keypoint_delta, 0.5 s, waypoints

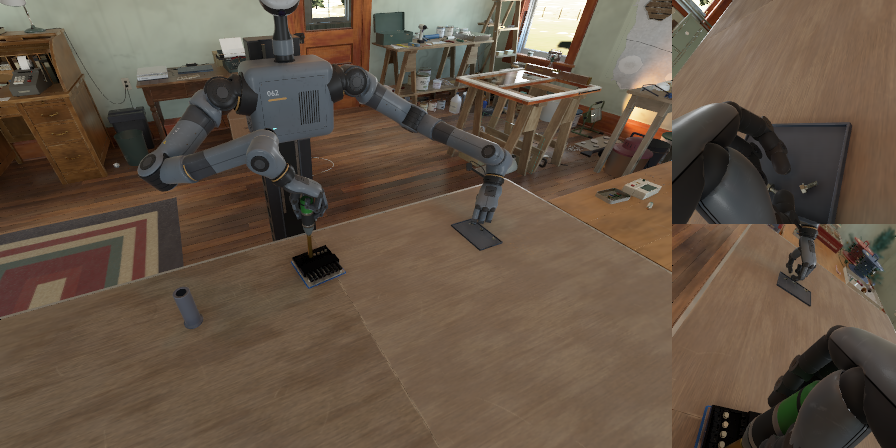R -82 537 767, 0 100 1, 99 0 16, 26, tips 14 16 124, 24 57 125, 6 61 124, -14 43 56. L 485 698 929, 0 100 0, 41 0 91, 5, tips 17 -31 107, 25 -61 109, 6 -44 75, -13 -41 66. Base. Camera 722, -1 60 80, 100 2 0

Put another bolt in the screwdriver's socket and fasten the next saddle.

R499504499515500504486500499t506530492i500490496m500483491r500500500 L500500499499501497502501505t500500500i500501500m500500500r500500499 B500500500
